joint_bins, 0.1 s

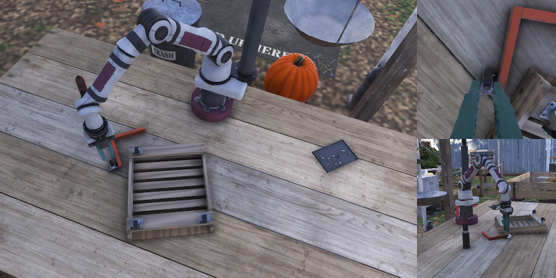R joints 32 46 88 -12 55 -95, 394 -238 65, 2 4 -100, -73 69 1, 16. Camera 806 200 986, -54 -13 -83, -33 94 7

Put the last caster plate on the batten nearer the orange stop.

128 131 129 129 123 129 52
